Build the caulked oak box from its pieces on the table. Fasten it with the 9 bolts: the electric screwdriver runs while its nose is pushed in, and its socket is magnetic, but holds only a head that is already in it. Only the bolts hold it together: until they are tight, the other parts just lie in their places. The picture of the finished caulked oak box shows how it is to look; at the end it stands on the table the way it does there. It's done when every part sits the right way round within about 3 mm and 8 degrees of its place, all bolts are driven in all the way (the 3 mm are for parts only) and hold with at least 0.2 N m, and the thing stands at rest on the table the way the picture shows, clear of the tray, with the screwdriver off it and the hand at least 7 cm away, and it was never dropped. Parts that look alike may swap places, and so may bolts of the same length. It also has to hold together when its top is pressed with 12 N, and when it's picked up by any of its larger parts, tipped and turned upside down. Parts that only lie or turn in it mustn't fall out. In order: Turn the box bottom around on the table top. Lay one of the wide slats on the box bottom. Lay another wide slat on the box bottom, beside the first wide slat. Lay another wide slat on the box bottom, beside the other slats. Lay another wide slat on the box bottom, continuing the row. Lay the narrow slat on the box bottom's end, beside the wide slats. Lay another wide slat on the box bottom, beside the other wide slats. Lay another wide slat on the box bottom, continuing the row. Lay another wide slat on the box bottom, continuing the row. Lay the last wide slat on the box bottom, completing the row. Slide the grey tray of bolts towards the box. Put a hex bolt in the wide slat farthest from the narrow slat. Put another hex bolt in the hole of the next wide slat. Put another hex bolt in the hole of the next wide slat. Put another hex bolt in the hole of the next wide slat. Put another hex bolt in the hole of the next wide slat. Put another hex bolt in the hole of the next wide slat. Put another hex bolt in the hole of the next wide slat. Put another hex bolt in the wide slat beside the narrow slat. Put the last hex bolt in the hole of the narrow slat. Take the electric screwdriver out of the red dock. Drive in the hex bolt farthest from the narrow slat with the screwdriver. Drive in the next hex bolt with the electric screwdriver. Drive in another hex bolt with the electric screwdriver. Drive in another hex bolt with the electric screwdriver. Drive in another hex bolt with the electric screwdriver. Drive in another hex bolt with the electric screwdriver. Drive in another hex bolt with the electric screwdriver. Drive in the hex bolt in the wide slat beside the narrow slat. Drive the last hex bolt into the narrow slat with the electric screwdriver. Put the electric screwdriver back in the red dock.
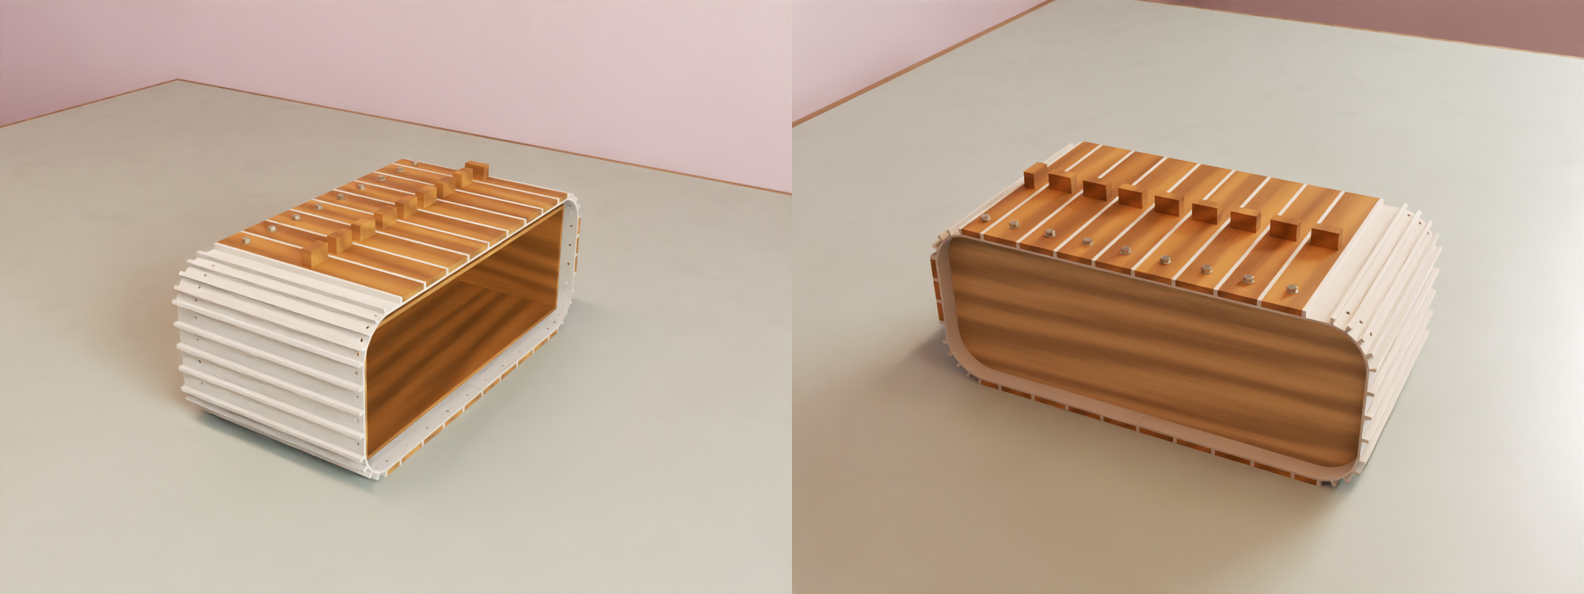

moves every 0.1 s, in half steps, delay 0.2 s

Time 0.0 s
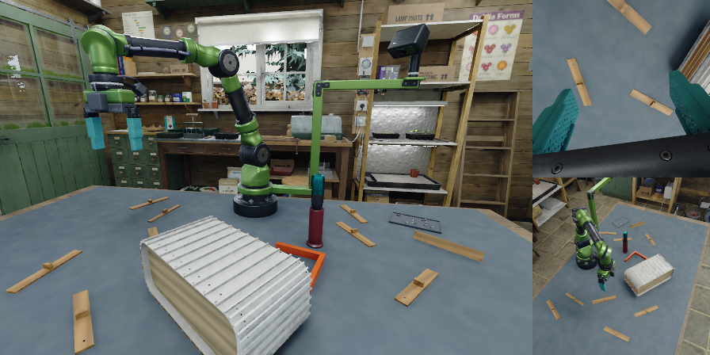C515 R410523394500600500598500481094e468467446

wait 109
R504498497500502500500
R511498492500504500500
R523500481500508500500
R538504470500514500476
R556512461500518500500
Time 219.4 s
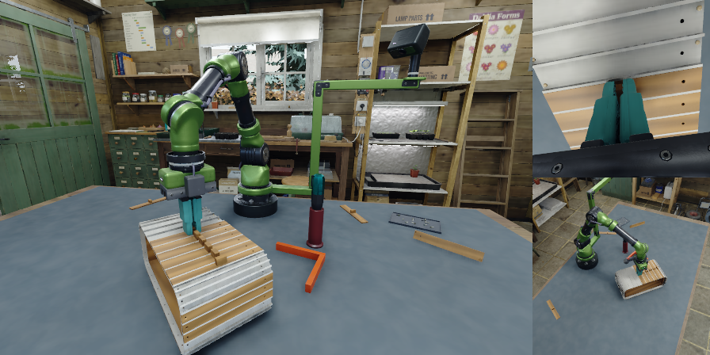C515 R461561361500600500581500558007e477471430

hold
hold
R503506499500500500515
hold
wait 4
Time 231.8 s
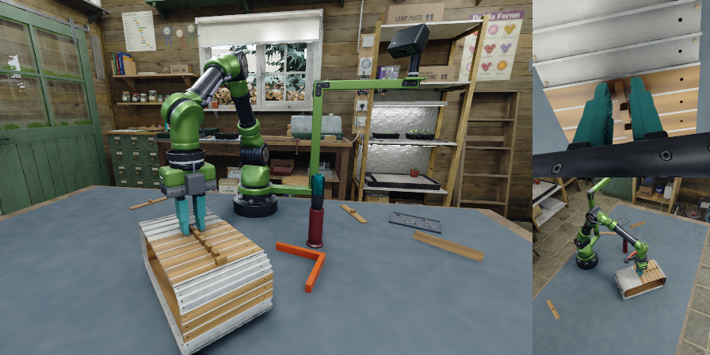C515 R462557361500600500580500560022e478470431

R549436514500468500500
R567440519500462500500
R579450522500462500500
R585460523501466498508
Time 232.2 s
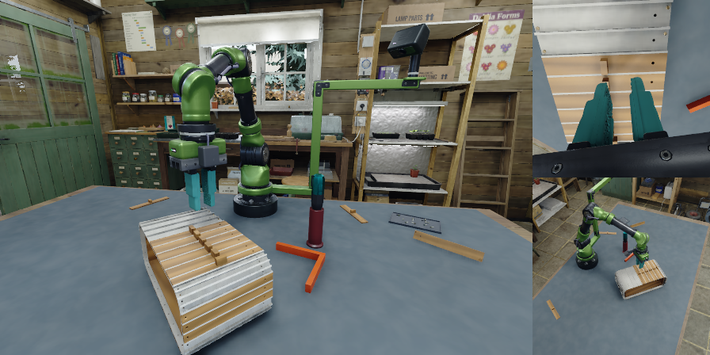C515 R471544363500600500567501574022e482466439

R591468529501472498500
R594474532500474500500
R594480537502476501500
R593482538502478501500
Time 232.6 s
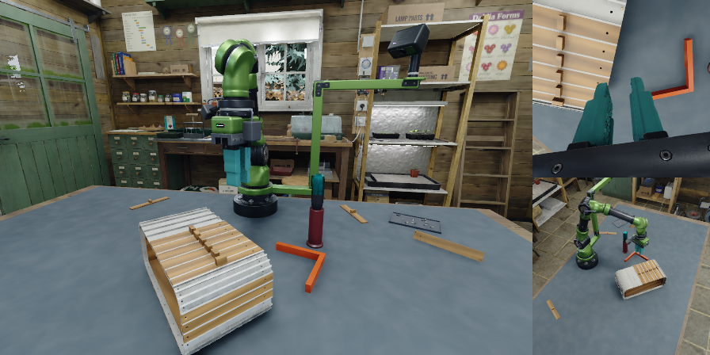C515 R491535369500600499546500589022e487463446

R591486542500480500500
R591492542501482498500
R593498543501484498500
R593502546500484500500
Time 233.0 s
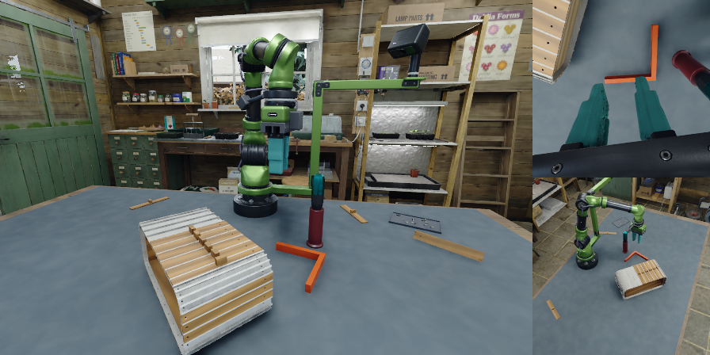C515 R511532378499600500531501595030e491462452

R593506550500484500500
R593510552501484498500
R589514555501484498500
R583518558500486500500
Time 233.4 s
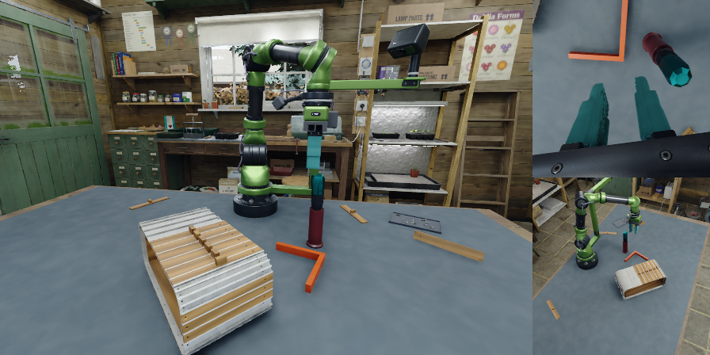C515 R532533388499600500519500598030e494462455

R578522562500486500500
R576524566501488498500
R574528570501488498500
R571536572501488498500
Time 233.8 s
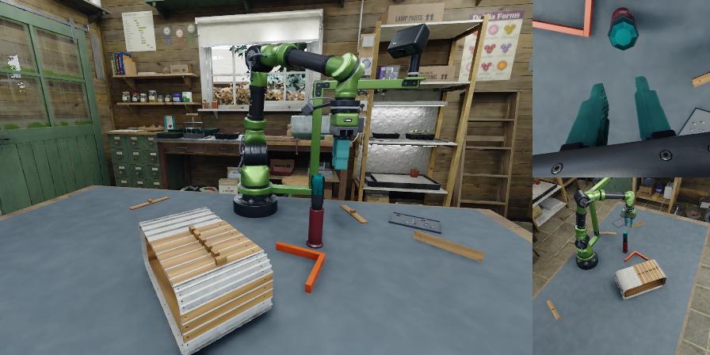C515 R550537402499600500508500600030e497462454

R564540573500488500500
R558540570500488500500
R554542570501490498500
R549546572501490498500
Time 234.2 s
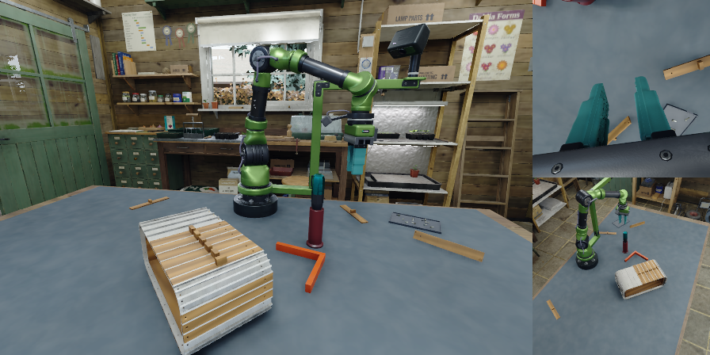C515 R566545418499600500498500600030e501463451

R540550572501490498500
R531556575500492500500
R523560573498492499500
R517566572501492498500
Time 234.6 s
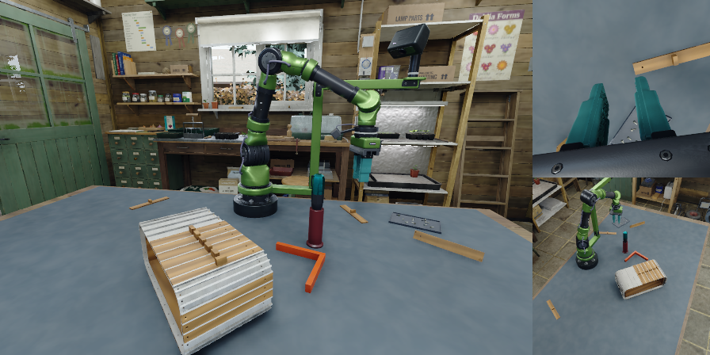C515 R575556434500600500491500600030e508465447

R514572565501492498500
R511574557500494500500
R508566542500496500500e544526475
R503556529e533526470
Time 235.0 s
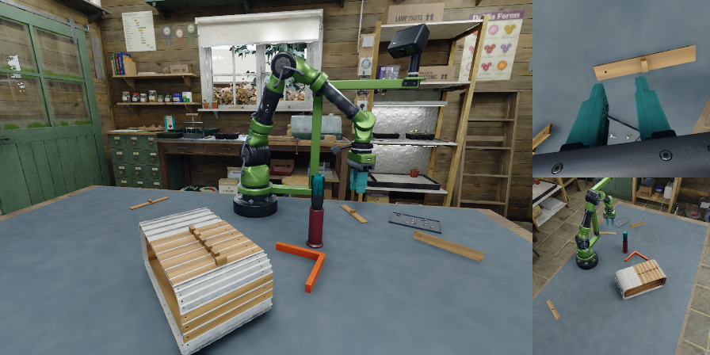C515 R579571450500600500485500599030e518469444

R502538514501498498500
R502522505e513514484
R502510501
hold
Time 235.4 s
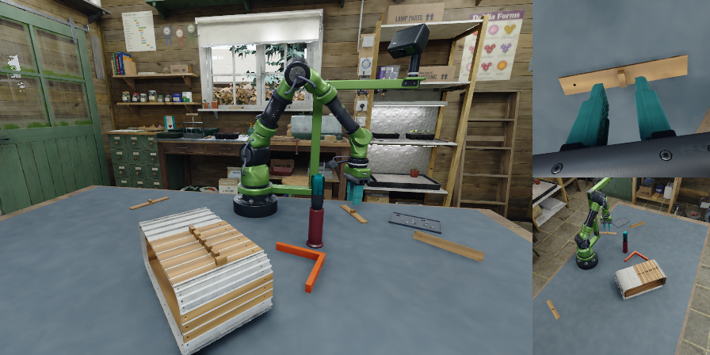C515 R580582455500600500483500599030e524474439

hold
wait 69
R500502500
R500506500
R500512500
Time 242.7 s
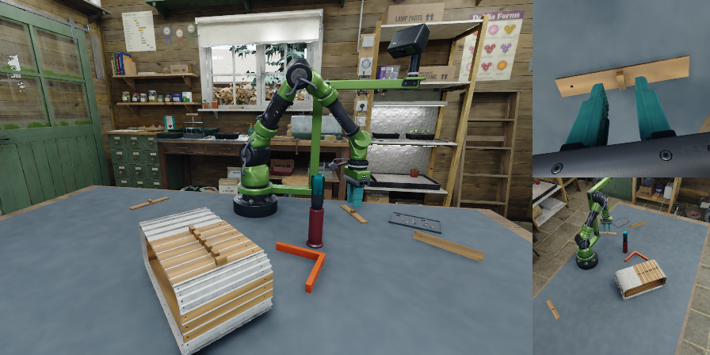C515 R580583455500600500483500599030e524474439

R499520502e511512488
R499526502
R501526498e514516485
R501522498
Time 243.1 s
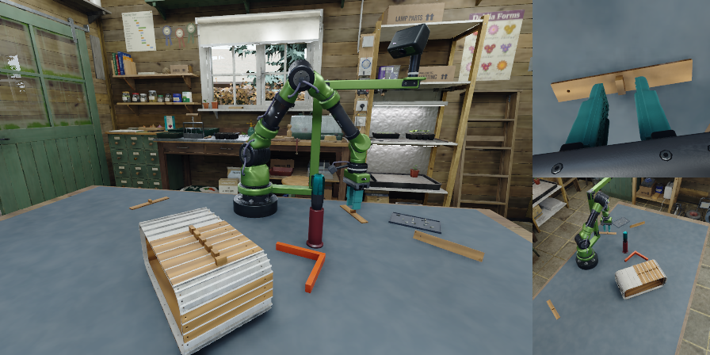C515 R580587455500600500483500599030e526477437

R501516498
R501510498
hold
hold
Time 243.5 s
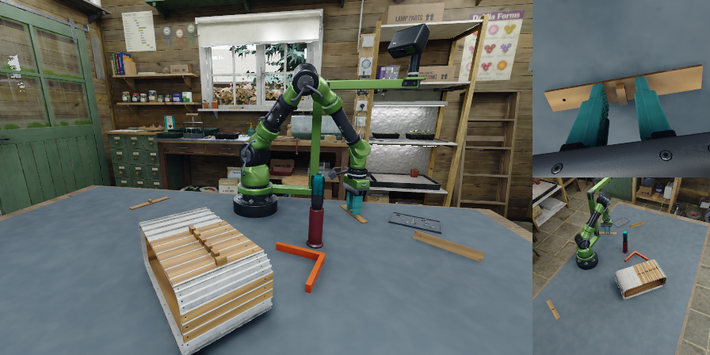C515 R580591455500600500483500599030e529479435

R500500500500500500470
hold
hold
hold
hold
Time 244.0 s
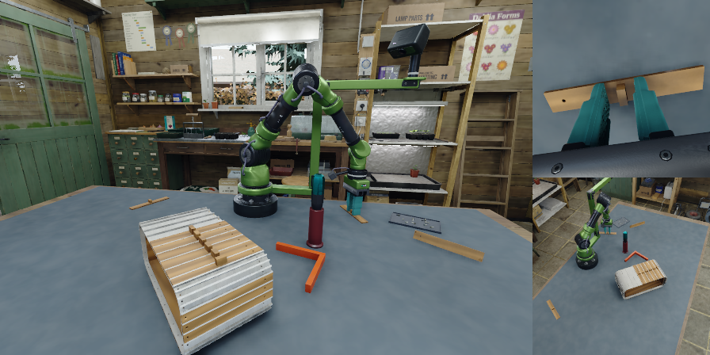C515 R580591455500600500483500599013e529479435

hold
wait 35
R500496500
R500492500
R500482500
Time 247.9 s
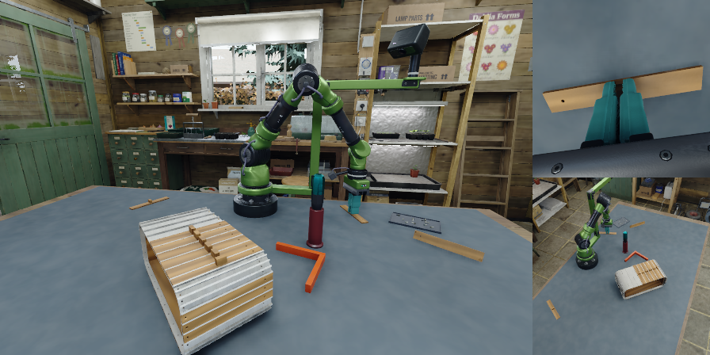C515 R580591455500600500483500599007e528479435

R499468497
R495456488499504502500
R484446474499510506500
R471438460500516509500e448474505
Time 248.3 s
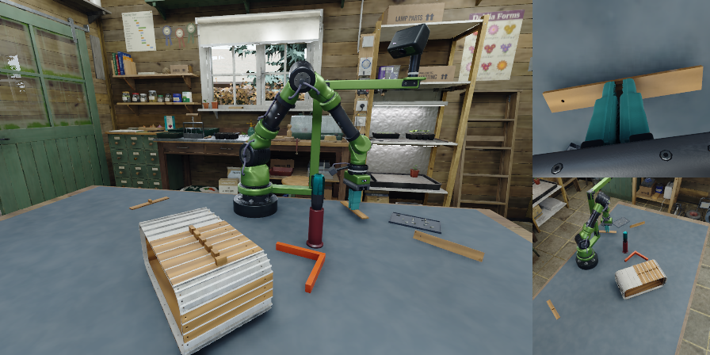C515 R580584454500600500484500599007e524475437

R458436451500526509500
R441442448500534509500
R427450454500540509500
R418460458501544507500
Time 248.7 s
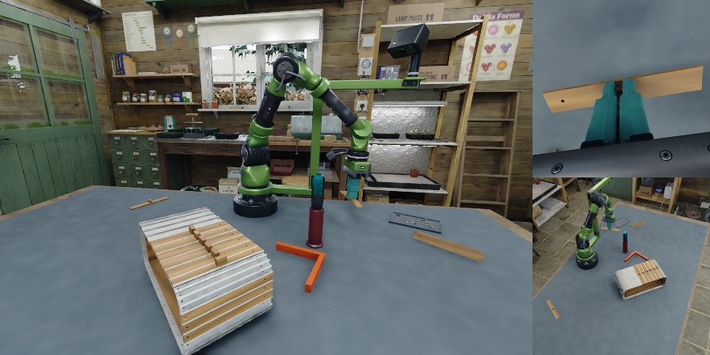C515 R571570443494600500503500600007e511468440

R414470463501546507500
R411474468501550507500
R407474471502552505500
R406474472503554504500
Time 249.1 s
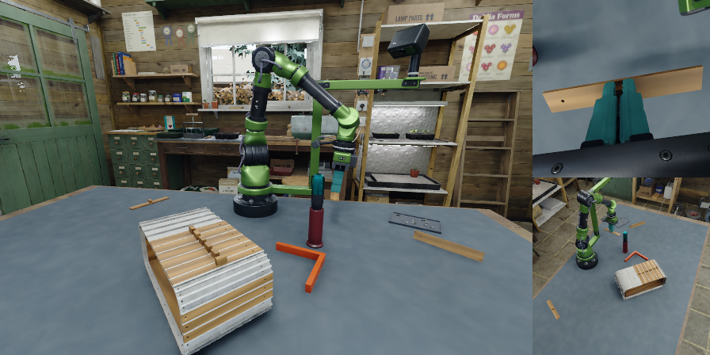C515 R552563435490599504538500592007e498462456

R406476472503554504500
R406478472502556505500
R407482471503558504500
R406486468503558504500
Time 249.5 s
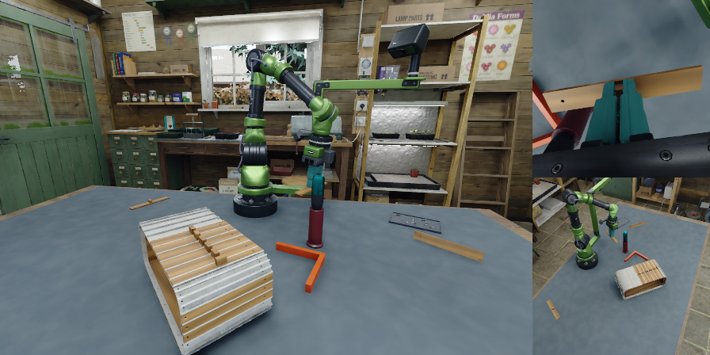C515 R531557429491599510573500569007e495461476

R407488466503558504500
R412490462503560504500
R414492458504562502500
R417492455504562502500
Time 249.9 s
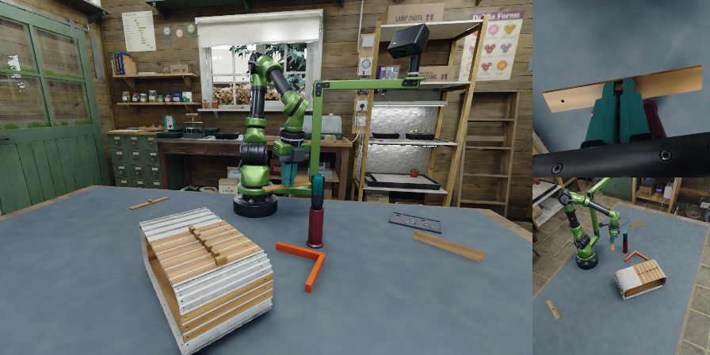C515 R511554421496599515595499530007e496462479

R424492459501560503500
R429494459501560503500
R432498454502562501500
R436500449502562501500
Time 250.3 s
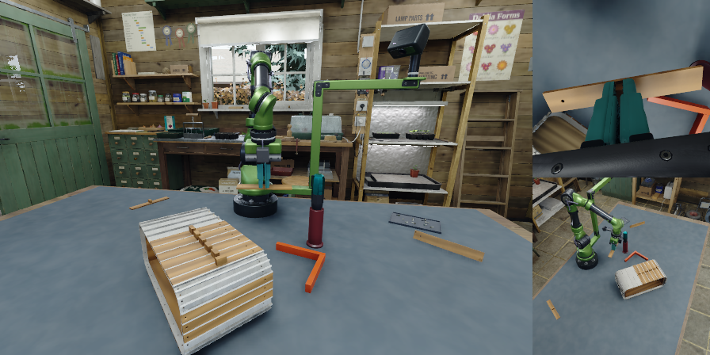C515 R495552412503598518599500483007e494461471

R439496448500560500500
R442496450500560500500
R450498452500560500500
R455500452500560500500
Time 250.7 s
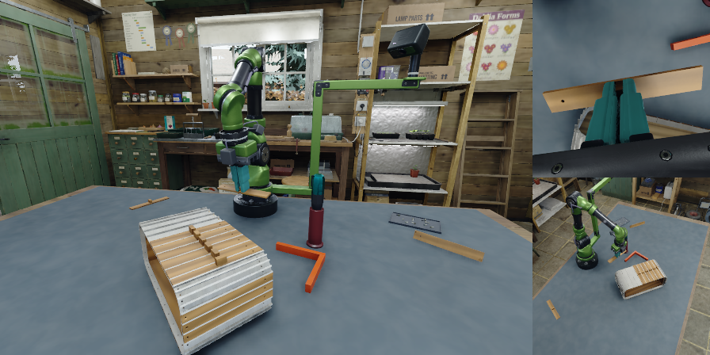C515 R481552401512598515580500440007e488461460

R456500450500560500500
R458502451500560500500
R464504452500560500500
R467504454499560502500
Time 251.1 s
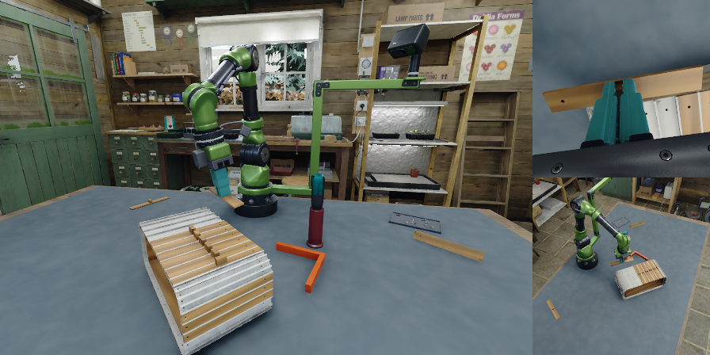C515 R471552390518598509544500410007e483462452

R469504455499560502500
R474504455498560499500
R477504457498560499500
R480504460500562500500
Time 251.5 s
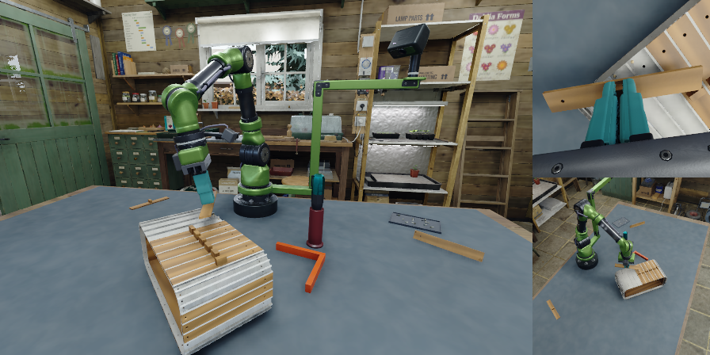C515 R464553380520598500498500400007e479464446

R481508463500562500500
R486510466500560500500
R489510469499560502500
R490512475499558502500
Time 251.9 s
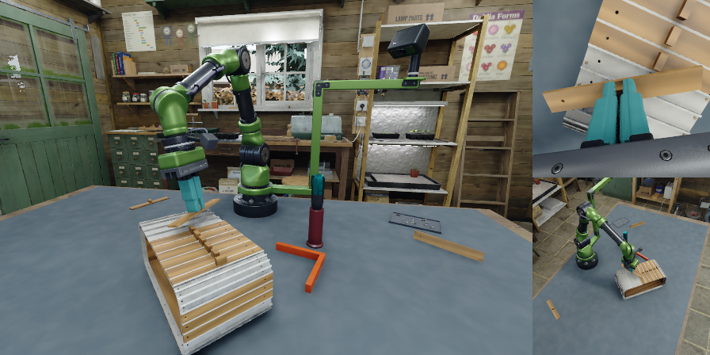C515 R460555371518598491453501412007e477466442

R491514482498552499500
R493512487498540499500
R496510491500526500500
R496508494500516500500
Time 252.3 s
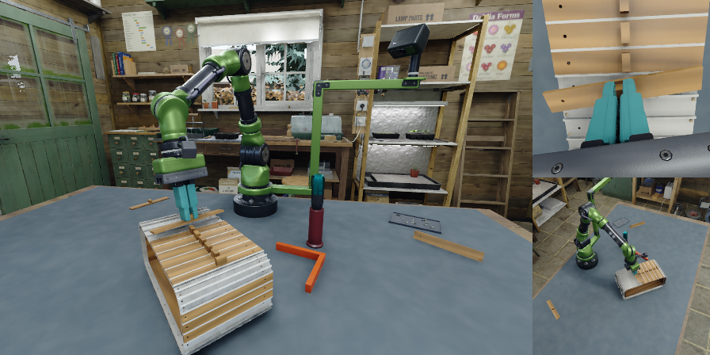C515 R458557367513598484423500436007e478466440

hold
hold
hold
hold
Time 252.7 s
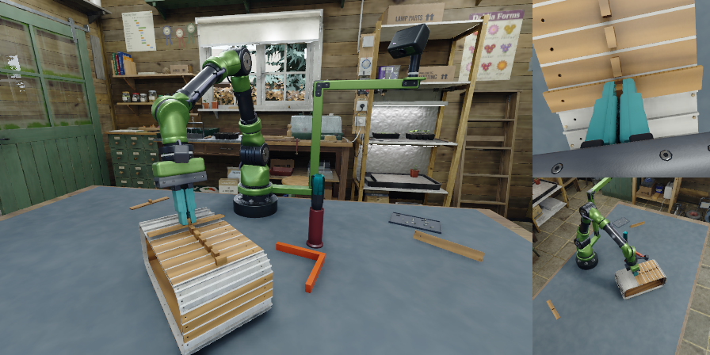C515 R458558366512598483419500442007e478467439

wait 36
R500502500
R502504501502500501500
R500508500
R497510501502500501500
hold
R499504502502500501500
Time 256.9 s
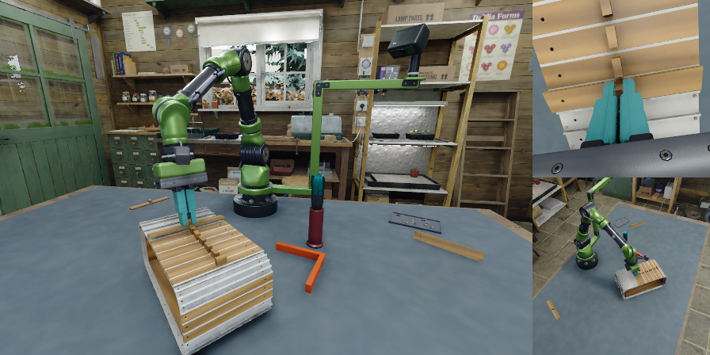C515 R458560366512598484419500442007e478467438

R498502504504500502500
R498502504504500505500
R499502502510500507500
R500502500513500509500
